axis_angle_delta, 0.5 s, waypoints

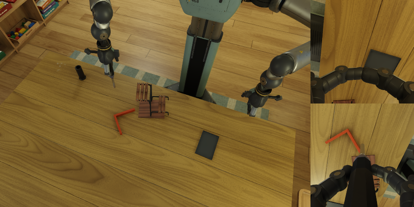R 537 -337 338, 2 -1 -100, -94 -34 -1, 22, tips 0 -21 144, 23 78 145, 0 18 145, -23 77 145. L 455 343 261, -1 0 -100, 98 19 -1, 0, tips 0 7 127, 23 -88 141, 0 -4 130, -23 -80 144. Base. Camera 1106 123 1143, -50 -20 -85, -37 93 0

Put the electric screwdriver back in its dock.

right position: -5.8 -18.0 -3.7; rotation: -0.91 0.38 -0.19 0.2; gripper: 0.6; thumb: 0.0 1.9 -0.7; index: 0.0 0.0 0.0; middle: 0.0 -3.0 -1.6
left position: 0.0 0.0 0.0; rotation: -0.36 -0.91 0.18 0.1; thumb: 0.0 -0.2 -0.1; index: 0.0 -0.3 -0.2; middle: 0.0 0.4 -0.3; ring: 0.0 -0.1 0.0
base: 0.0 0.0 0.0
